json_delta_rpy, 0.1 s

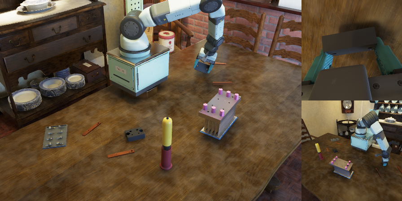R 148 373 48, -34 8 -94, 85 46 -27, 77. Camera 1024 -1010 877, -57 61 -55, 73 68 0

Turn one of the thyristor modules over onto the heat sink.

{"arm": {"position": {"x": -0.2, "y": -1.1, "z": 0.0}, "rotation": {"roll": 3.7, "pitch": 1.0, "yaw": 0.8}, "grip": 0.71}}
